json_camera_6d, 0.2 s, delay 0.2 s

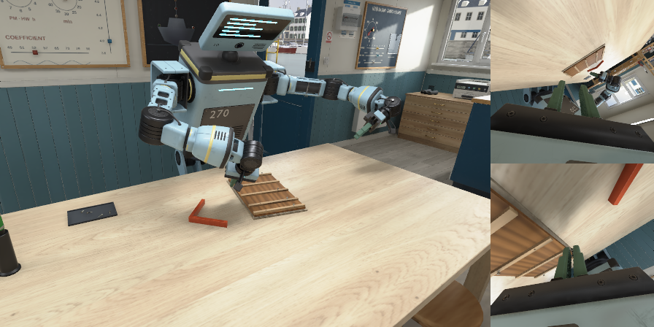R -40 75 1127, -30 49 82, -95 -19 -23, 6. L 504 -128 1347, -78 62 -10, -9 -27 -96, 28. Base. Camera 1321, 3 -93 -37
{"right": {"position": [-0.040, 0.075, 1.127], "rotation": [-0.043, 0.848, -0.528, -0.954, -0.191, -0.229], "gripper": 0.006}, "left": {"position": [0.504, -0.128, 1.347], "rotation": [0.621, 0.736, -0.271, -0.094, -0.273, -0.957], "gripper": 0.028}, "base": [0.000, 0.000, 0.000]}

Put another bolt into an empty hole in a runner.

{"right": {"position": [0.022, 0.081, 1.141], "rotation": [0.204, 0.881, -0.427, -0.945, 0.063, -0.321], "gripper": 0.000}, "left": {"position": [0.504, -0.128, 1.348], "rotation": [0.621, 0.736, -0.271, -0.093, -0.273, -0.957], "gripper": 0.028}, "base": [0.000, 0.000, 0.000]}
